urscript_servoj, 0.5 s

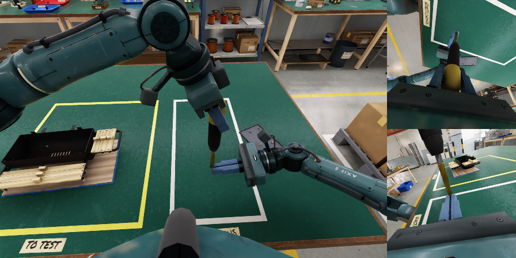R joints 29 51 -56 99 -42 48 -95, 394 -82 80, 1 98 -20, 100 -1 -1, 2. L joints 86 17 -71 105 89 -82 3, 395 -76 266, 5 -44 -89, 99 10 0, 35. Torso joints 355. Base. Camera 111 -5 525, 70 -4 -71, -6 -100 0
servoj([0.5060, 0.8978, -0.9769, 1.7260, -0.7311, 0.8449, -1.6634]) # right
rq_move(251) # right
servoj([1.5069, 0.2936, -1.2374, 1.8242, 1.5618, -1.4284, 0.0523]) # left
rq_move(174) # left
set_torso([0.355])
set_base([0.000, 0.000, 0.0000])

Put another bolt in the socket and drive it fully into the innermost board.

rq_move(228) # right
servoj([1.5080, 0.2941, -1.2370, 1.8260, 1.5611, -1.4282, 0.0538]) # left
rq_move(255) # left
